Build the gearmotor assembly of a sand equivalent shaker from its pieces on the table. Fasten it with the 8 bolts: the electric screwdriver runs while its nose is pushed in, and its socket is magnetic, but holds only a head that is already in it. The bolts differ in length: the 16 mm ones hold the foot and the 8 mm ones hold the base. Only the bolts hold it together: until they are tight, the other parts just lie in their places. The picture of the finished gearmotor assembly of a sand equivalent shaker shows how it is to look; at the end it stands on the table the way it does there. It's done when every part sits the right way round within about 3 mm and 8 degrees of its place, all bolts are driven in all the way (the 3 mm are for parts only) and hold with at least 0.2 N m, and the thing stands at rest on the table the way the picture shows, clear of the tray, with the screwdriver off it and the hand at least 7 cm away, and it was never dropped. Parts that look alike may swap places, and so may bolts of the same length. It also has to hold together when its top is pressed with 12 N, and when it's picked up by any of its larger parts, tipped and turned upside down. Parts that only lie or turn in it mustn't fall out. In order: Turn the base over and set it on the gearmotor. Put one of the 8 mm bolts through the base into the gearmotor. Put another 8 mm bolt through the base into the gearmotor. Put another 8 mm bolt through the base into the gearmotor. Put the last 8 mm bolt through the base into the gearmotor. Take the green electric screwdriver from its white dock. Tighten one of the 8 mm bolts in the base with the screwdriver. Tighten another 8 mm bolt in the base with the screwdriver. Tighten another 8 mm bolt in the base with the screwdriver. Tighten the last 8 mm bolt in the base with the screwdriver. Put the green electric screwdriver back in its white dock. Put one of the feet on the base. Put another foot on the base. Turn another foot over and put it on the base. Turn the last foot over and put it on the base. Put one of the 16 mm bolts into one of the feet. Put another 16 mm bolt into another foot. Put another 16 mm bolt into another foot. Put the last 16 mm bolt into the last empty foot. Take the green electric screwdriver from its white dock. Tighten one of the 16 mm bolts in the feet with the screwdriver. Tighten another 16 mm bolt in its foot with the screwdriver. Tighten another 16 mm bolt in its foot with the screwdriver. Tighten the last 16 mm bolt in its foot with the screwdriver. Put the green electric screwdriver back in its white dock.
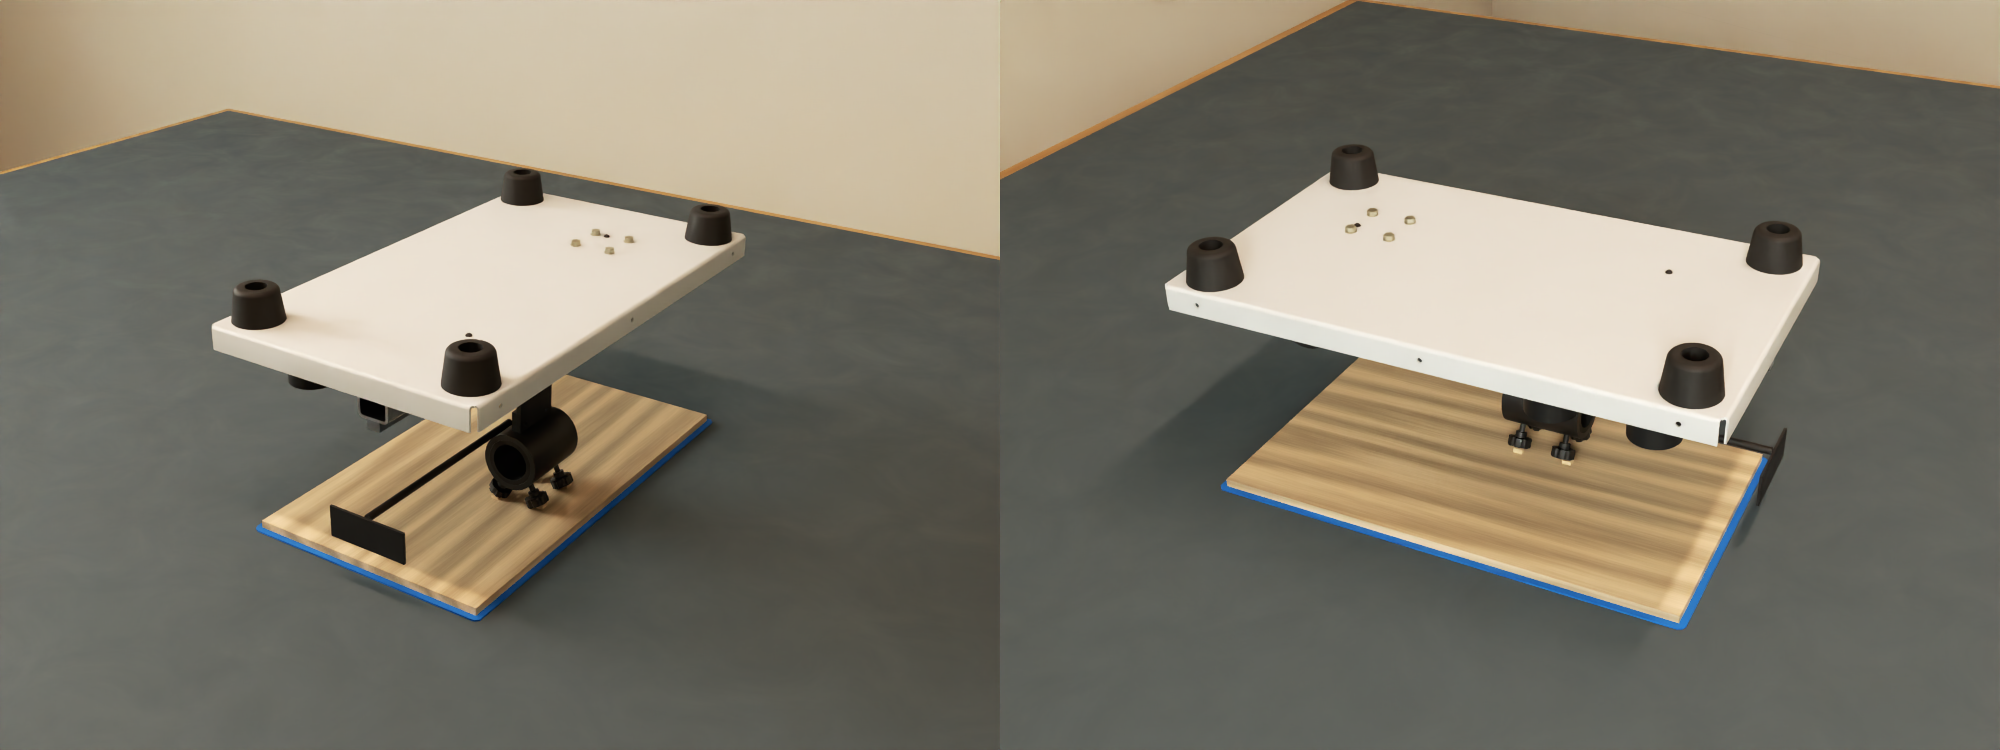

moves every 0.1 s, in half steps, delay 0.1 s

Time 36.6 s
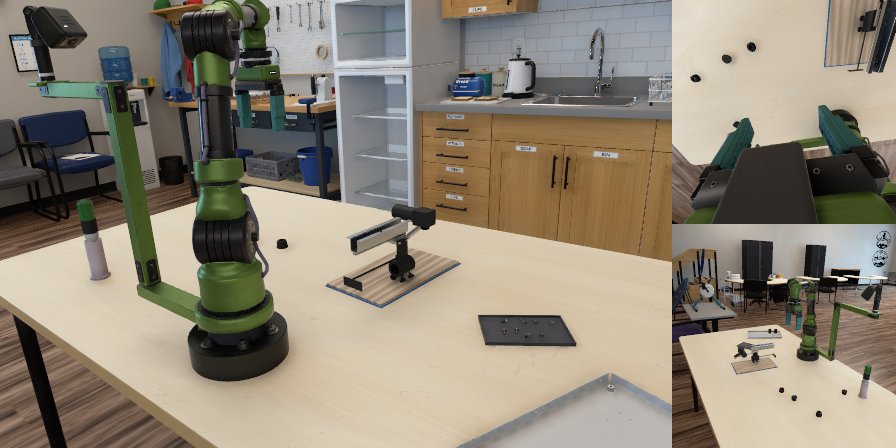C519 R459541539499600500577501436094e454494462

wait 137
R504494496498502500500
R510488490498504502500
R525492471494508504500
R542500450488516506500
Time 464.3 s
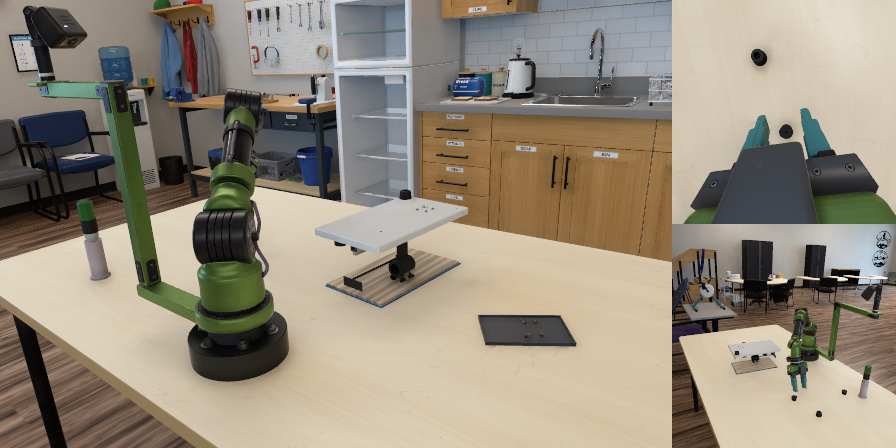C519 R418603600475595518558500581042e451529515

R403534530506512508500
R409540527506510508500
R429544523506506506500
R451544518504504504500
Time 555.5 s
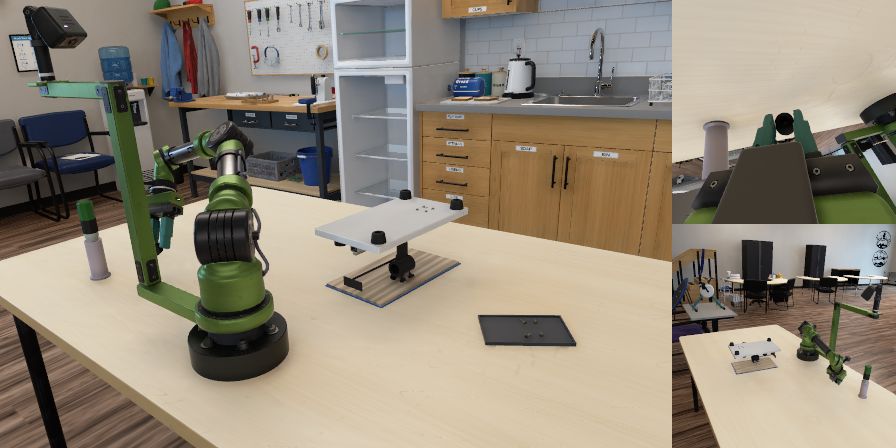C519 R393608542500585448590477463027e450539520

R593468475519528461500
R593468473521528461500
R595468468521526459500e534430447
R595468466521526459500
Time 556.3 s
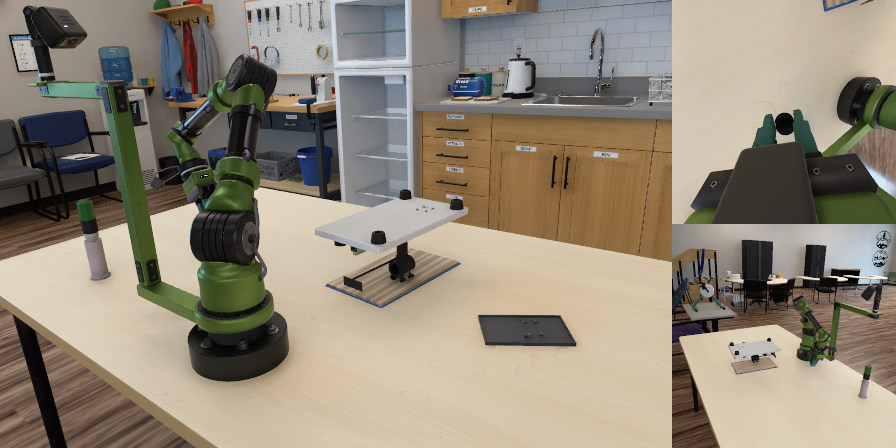C519 R434593528537588469544455423027e462508495

R597464470523522459500
R599466472525522461500
R599466472525522461500
R597466472527520461500
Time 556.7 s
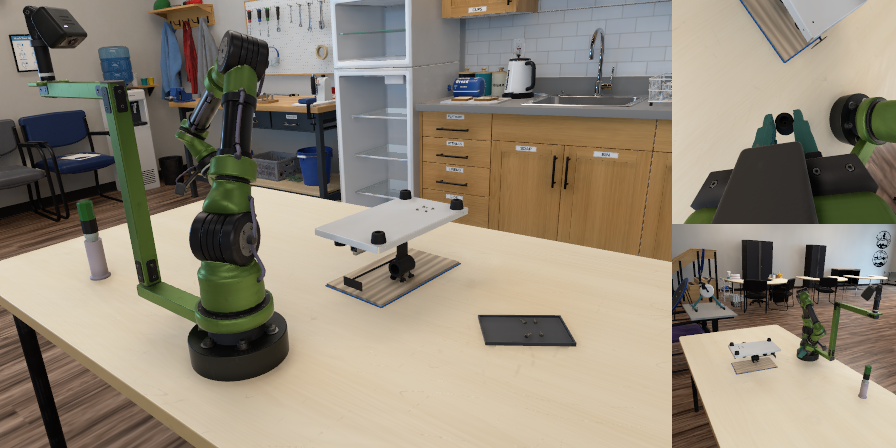C519 R456586521557579477517461410027e460499480

R597468474529520461500
R599472478531520463500
R599478480531520463500
R589488483529516467500
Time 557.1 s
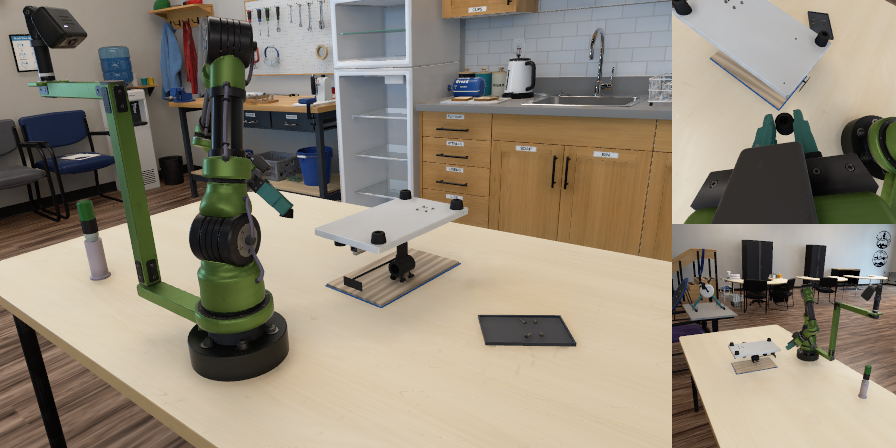C519 R477580515574565482493480402027e458495469

R576500485525512473500
R552514490519508481500
R526524497510504490500e521508525
R510524500504500496500
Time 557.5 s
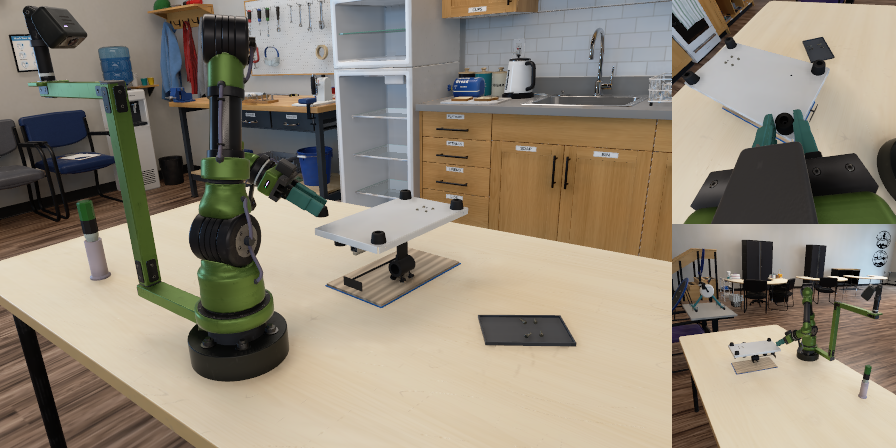C519 R491581512583553485483499401027e460496470

R502520500
R500512500500500500500
hold
hold
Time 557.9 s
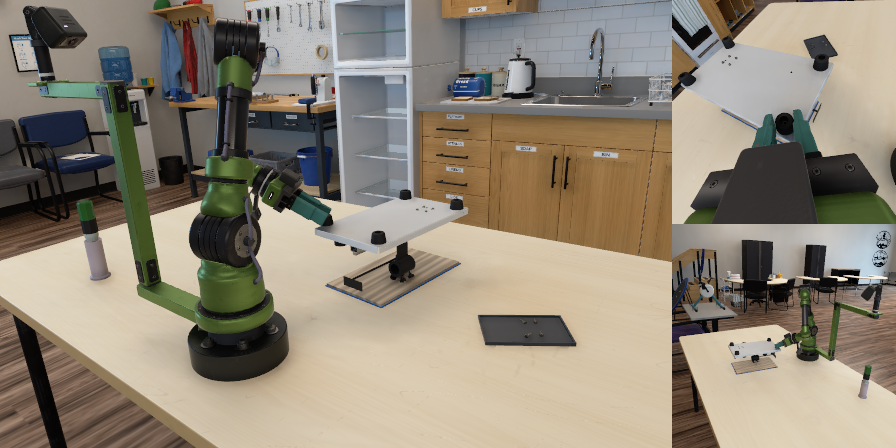C519 R492585512584552485483500402027e462497473

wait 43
R500502500
R500504500
R500506500
R500508500
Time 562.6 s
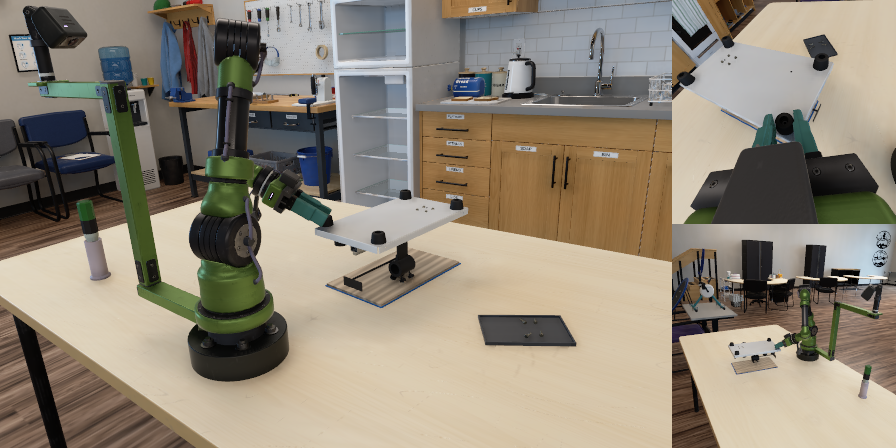C519 R492585512584552485483500402027e462497474

R500508500
hold
hold
hold
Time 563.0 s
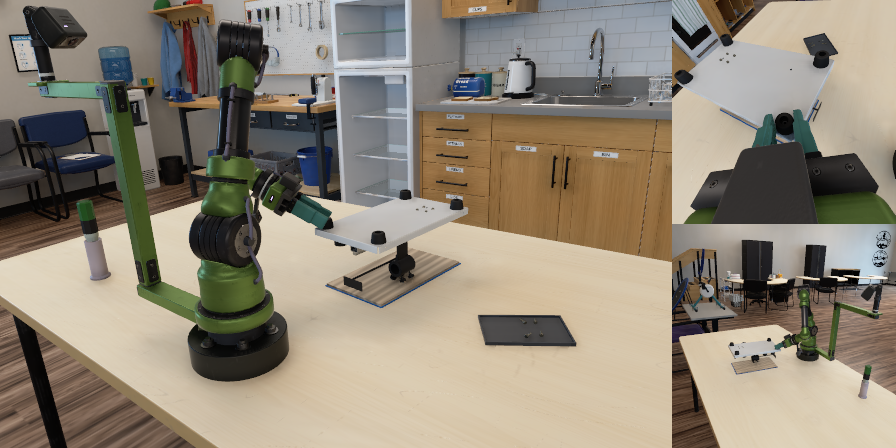C519 R492586512584552485483499402027e463498475

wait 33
R500502500500500500514
R500502500500500500513
hold
hold
hold
hold
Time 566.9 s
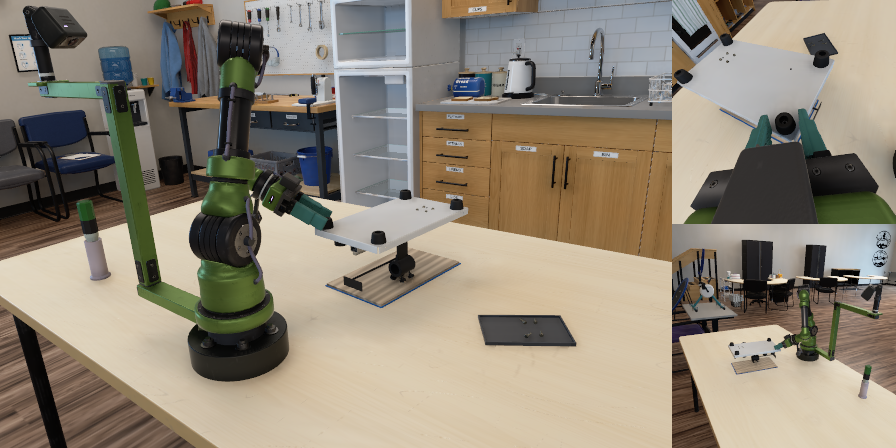C519 R492587512584552485483499402040e463498475

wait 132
R500492500
R500480500
R508462498496500504500
R522448495492498506500
R546454488485492515500
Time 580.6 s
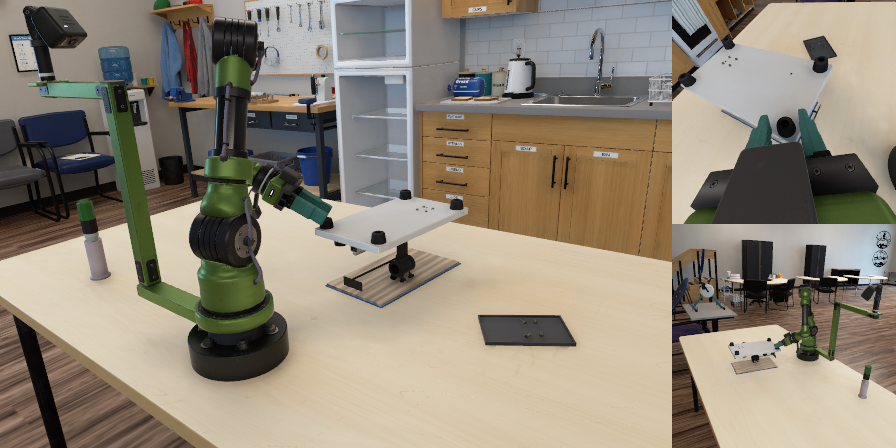C519 R493580512583554484483497401040e459495466

R573468477473486525503
R589482469469484529500
R595494464469482531496
R595504458471478531500
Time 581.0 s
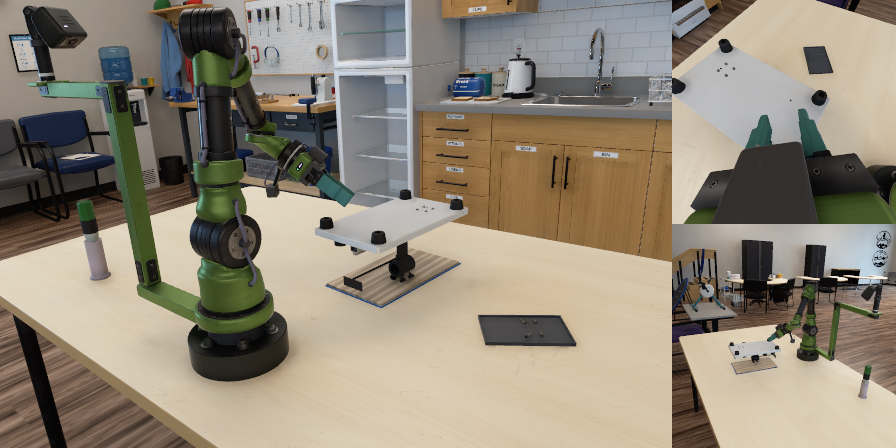C519 R510574507573565481496477403040e454493455

R590510455473478531500
R586516453475478529500
R586522449477478529500
R584524445481478529497
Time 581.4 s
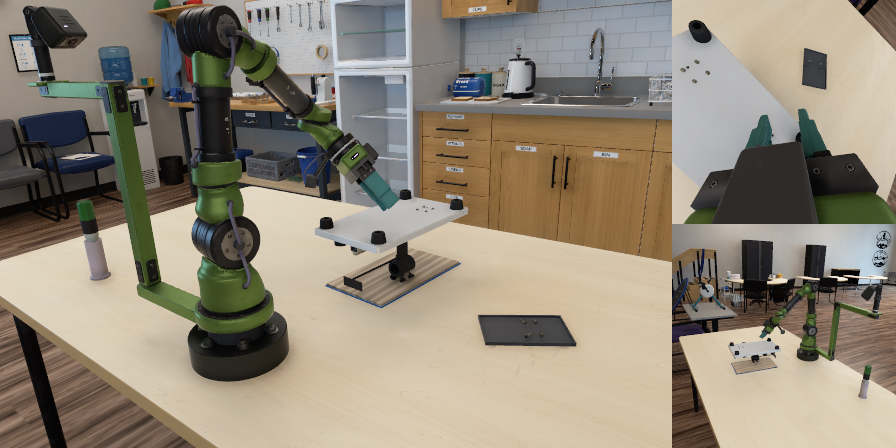C519 R533578496558579478522459411036e458493455

R582526443483478529500
R578528441483476529500
R576530439485476529497
R572532437487476530500
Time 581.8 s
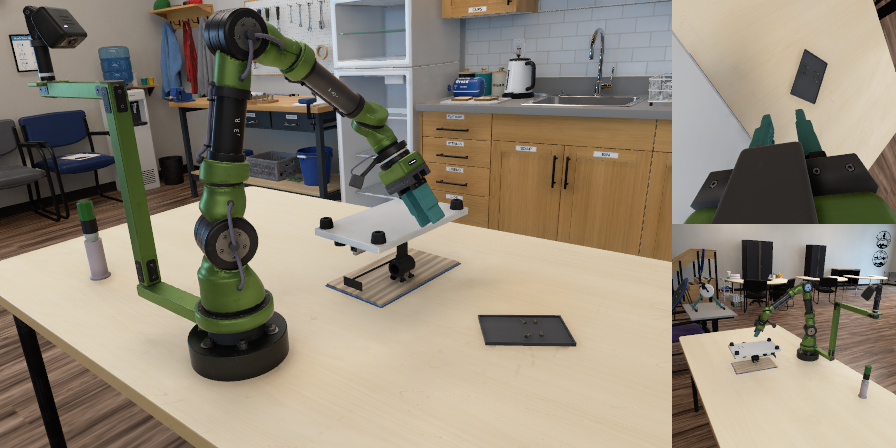C519 R548583484545586477543457421030e470495458

R570534435487474530500
R568536435487472530500e580528491
R566540436487472532500
R564544434489470534500
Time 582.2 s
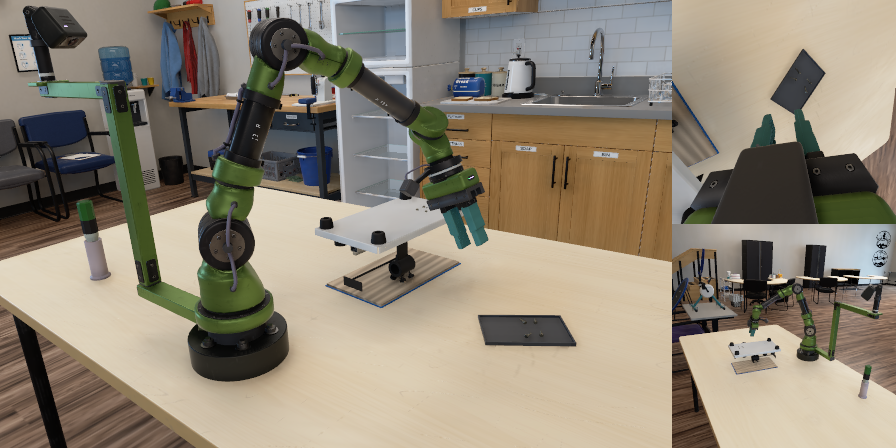C519 R564591470528593476567463435030e488501456

R562546434489468536503
R558552434489468538500
R552558434491466538500
R542562442493470534496
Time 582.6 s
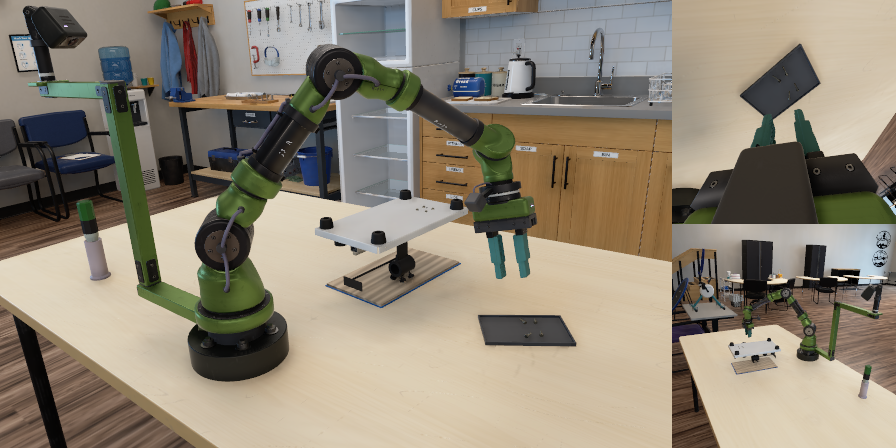C519 R577603456506596473588482456033e508515453

R532564455495476530500
R521556469497482520500
R511544484498490508506
R506532494500496502500
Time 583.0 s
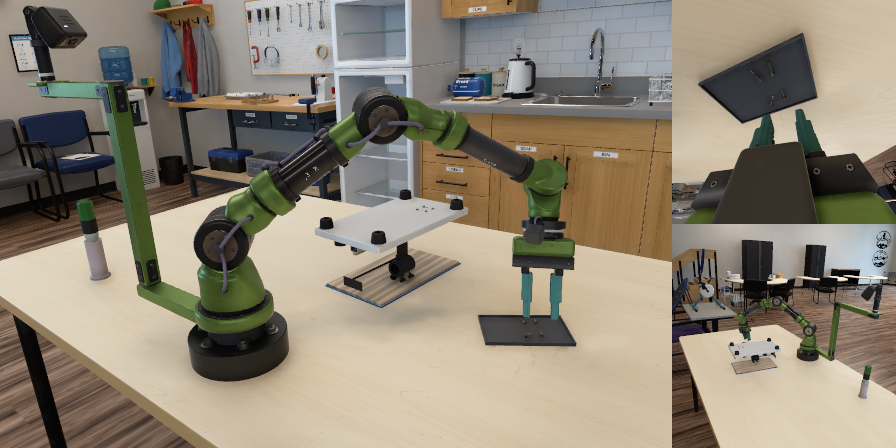C519 R583616447492595471596499471028e518528451

R502520500
R500510502
hold
R500502500500500500503
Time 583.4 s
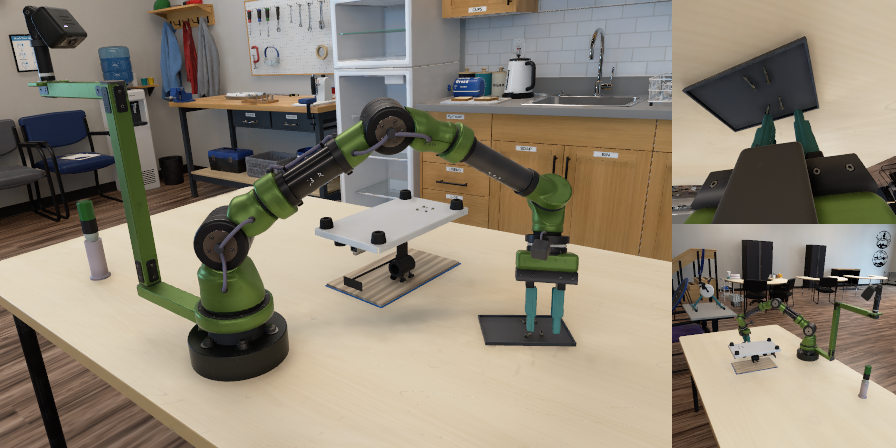C519 R584620447492595471596500472029e519530451

R500500500500500500503
R500500500500500500496
hold
hold
R500498500500500500506
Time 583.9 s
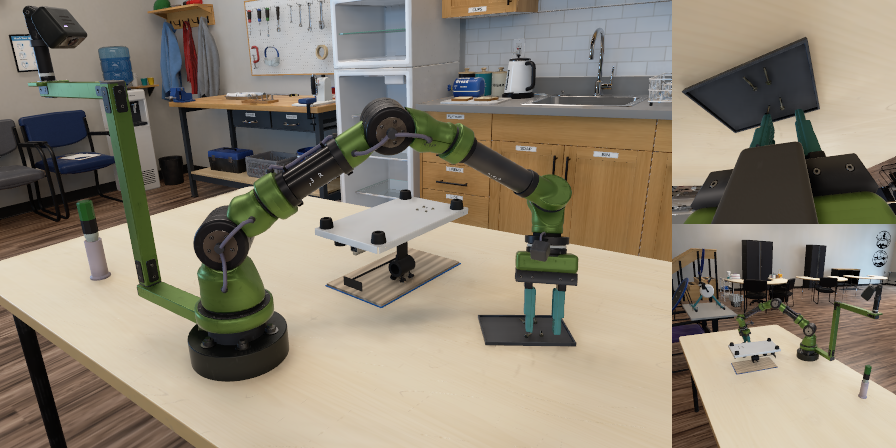C519 R584620447491595471596500472028e519530451

hold
R500500500
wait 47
R500500500500500500497
hold
hold
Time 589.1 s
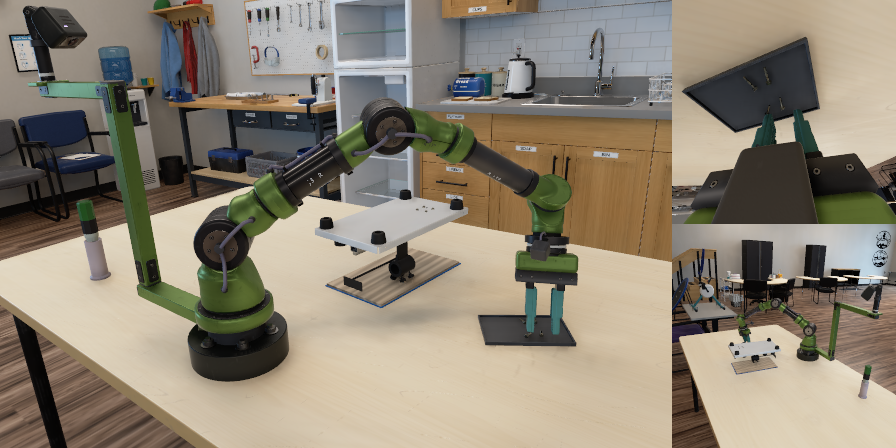C519 R584620447491595471596500472026e519530451

R500500500500500500497
hold
R500500500500500500497
hold
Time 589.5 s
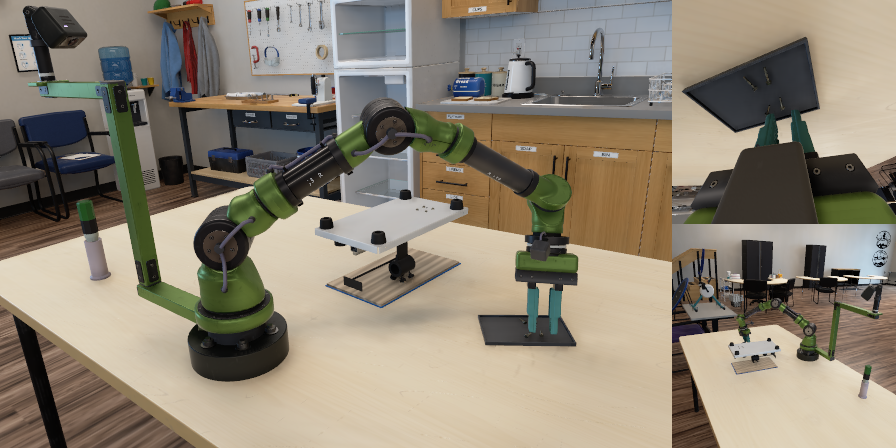C519 R584620447491595471596500472019e519530451

R500500500500500500497
hold
R500500500500500500497
hold
